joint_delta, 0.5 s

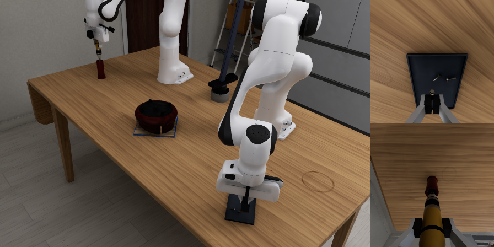R joints -33 -14 -7 155 -3 39 -39, 363 -621 206, 1 -1 -100, -1 100 -1, 30. L joints -30 28 1 127 2 28 -175, 526 615 47, -4 -5 -100, 58 -81 2, 2. Camera 1236 1090 859, -57 -63 -53, -75 66 3

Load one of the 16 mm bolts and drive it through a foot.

R478441524472505587496471 L506426521541688612788498
